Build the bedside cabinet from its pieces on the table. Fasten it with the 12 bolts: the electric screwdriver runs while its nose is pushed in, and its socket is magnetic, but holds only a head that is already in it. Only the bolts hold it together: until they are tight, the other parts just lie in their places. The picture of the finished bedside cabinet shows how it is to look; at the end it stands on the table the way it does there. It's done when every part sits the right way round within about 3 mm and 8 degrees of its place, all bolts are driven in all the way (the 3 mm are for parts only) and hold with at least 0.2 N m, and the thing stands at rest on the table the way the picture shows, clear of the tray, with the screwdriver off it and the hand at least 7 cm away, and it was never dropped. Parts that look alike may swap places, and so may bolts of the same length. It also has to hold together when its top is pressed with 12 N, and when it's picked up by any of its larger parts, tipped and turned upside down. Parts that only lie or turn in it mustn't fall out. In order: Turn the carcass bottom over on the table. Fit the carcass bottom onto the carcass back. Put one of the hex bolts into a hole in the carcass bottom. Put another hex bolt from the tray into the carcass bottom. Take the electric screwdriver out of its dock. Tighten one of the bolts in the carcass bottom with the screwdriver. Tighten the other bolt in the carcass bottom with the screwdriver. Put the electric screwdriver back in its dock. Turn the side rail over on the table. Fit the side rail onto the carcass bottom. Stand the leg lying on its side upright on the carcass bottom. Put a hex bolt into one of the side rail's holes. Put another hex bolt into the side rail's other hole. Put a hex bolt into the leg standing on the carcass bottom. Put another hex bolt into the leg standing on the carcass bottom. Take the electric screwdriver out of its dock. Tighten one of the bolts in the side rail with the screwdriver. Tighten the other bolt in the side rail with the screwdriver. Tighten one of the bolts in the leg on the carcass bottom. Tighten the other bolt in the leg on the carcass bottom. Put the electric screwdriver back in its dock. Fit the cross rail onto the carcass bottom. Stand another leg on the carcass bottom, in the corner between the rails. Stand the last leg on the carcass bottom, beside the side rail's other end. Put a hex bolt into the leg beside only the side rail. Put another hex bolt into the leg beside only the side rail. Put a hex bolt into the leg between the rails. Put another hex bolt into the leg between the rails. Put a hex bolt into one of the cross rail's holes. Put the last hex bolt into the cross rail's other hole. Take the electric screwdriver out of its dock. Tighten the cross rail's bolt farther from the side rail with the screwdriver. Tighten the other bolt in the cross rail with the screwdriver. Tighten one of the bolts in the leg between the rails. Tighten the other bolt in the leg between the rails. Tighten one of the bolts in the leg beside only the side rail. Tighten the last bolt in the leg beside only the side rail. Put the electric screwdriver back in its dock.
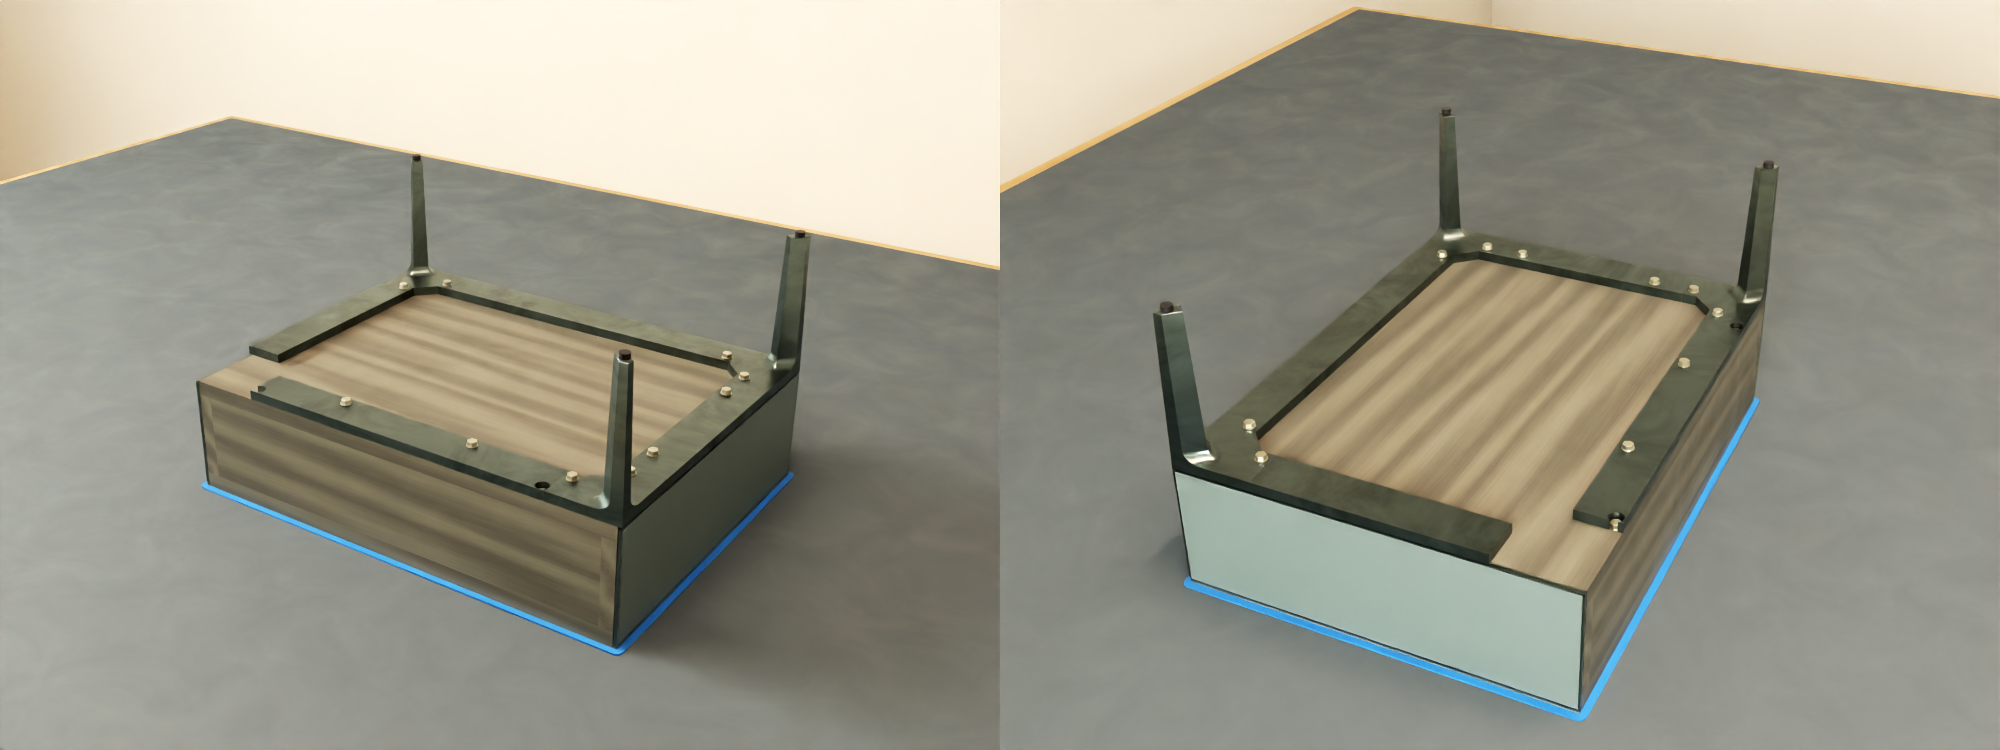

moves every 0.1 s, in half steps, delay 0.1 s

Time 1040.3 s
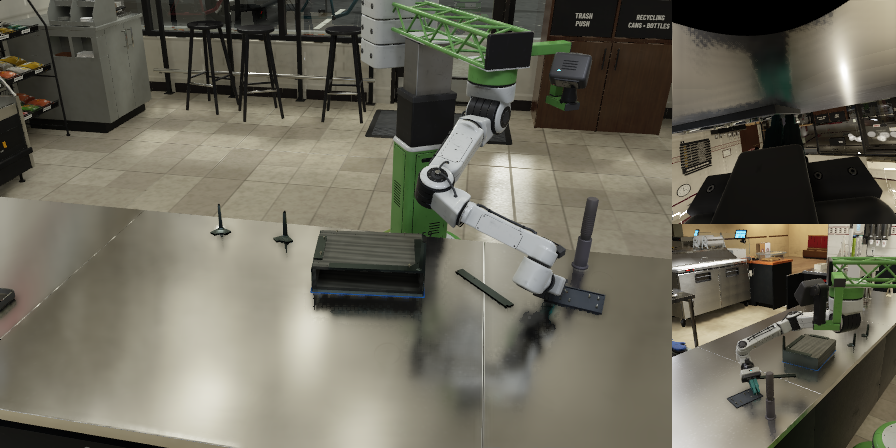C527 R653738621555553564424500565006e565670639

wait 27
R500498500
R498484499498498499500e497484495
R495468497496496501500
R479458486486484505500
R459456476475468508500
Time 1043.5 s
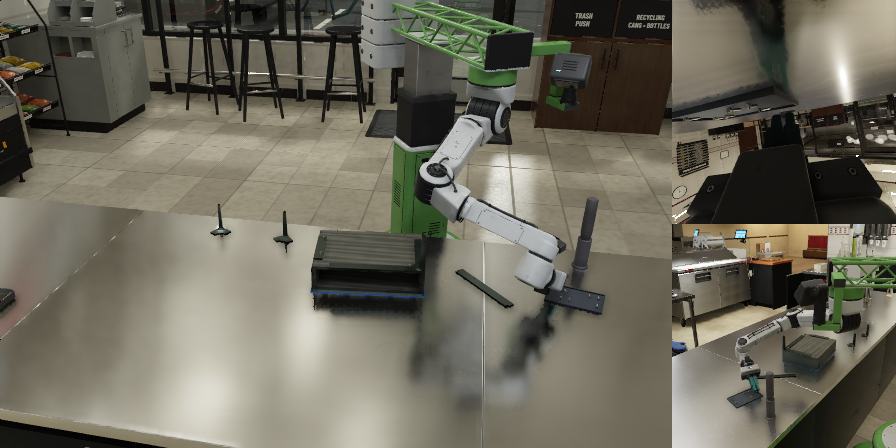C527 R652734621553555564422501563006e565667638

R448456469466458512500
R445456467463454513500e507422483
R443456460461454512500
R441456457460454510500
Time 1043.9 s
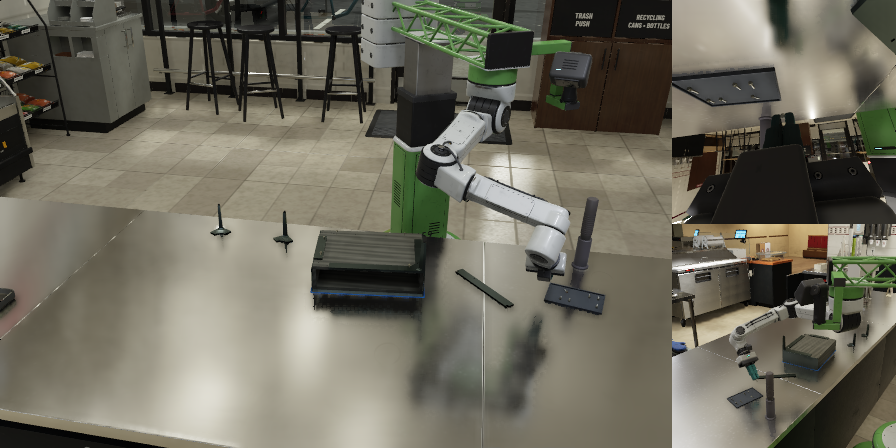C527 R640724614528575560407507535006e565653634

R445458458460454504500
R447456459458452501500e480442513
R447456457459454497500
R447454457460454493500
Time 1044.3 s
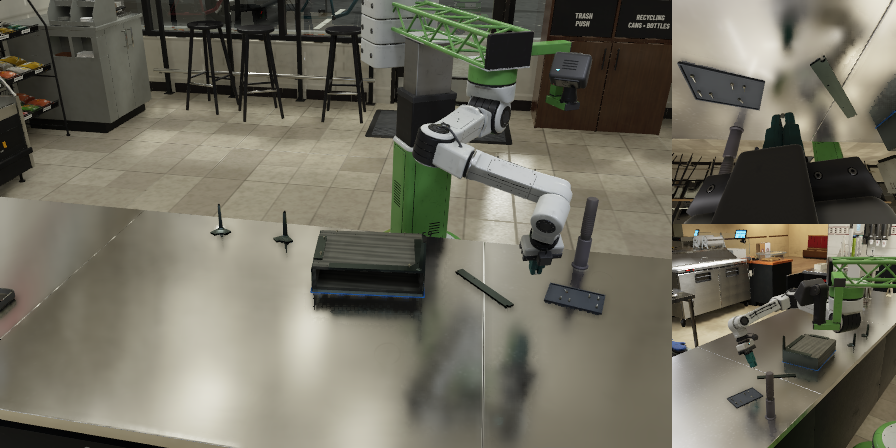C527 R628715604508591540401510497006e562640635

R450452455461454490500
R456452455462454486500e456476540
R457454453463454482500
R455454453466454479500
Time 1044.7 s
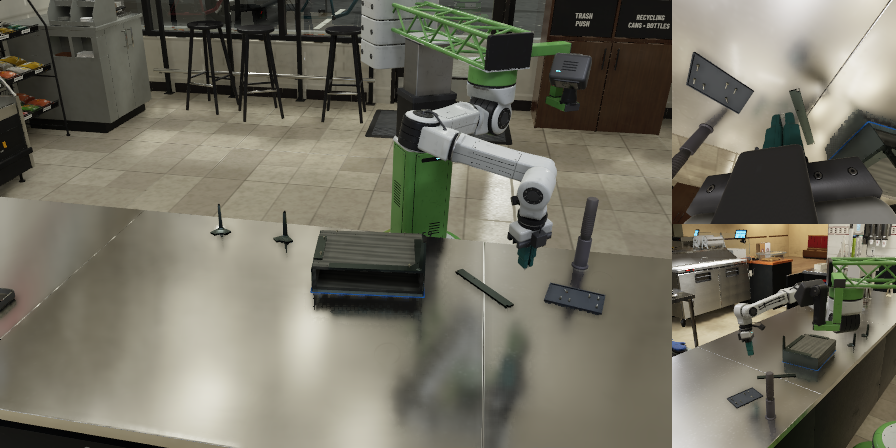C527 R618705594507599515409513460006e553633643

R454454456469454475500
R455452461470454473500e453516552
R460454462472456472500
R466458464476458473500
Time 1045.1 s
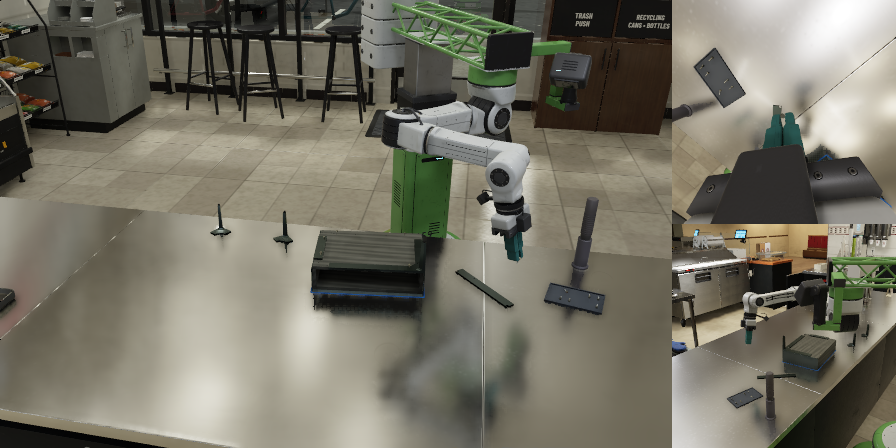C527 R608694585524597497431515429006e543635654

R475466470481466478500
R483474479486476484500
R489484487492486490500
R492490492495492495500
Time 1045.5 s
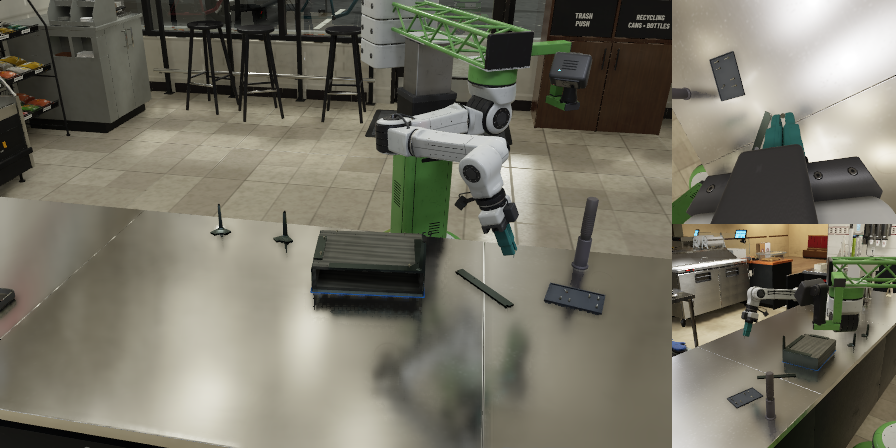C527 R603687579540591492452513414006e539641659

hold
hold
hold
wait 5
B498499500
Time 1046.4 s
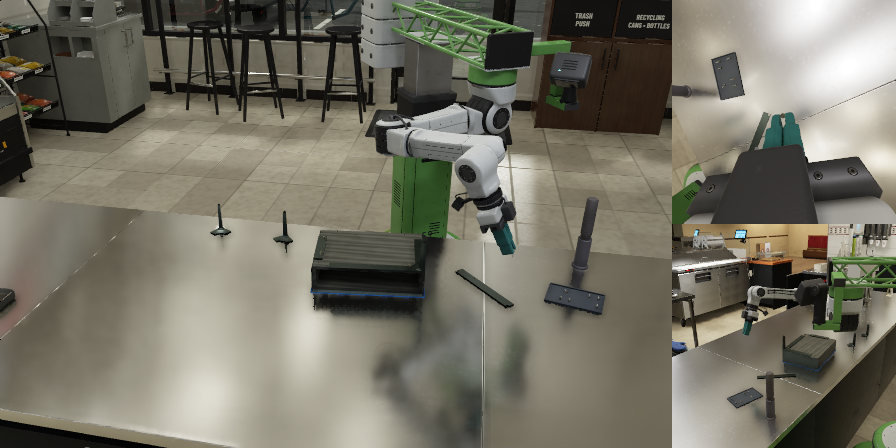C527 R602687578541591491454513412006e538642659

B492496500
R500498500501500498500 B483492500
B475487499
B468483499
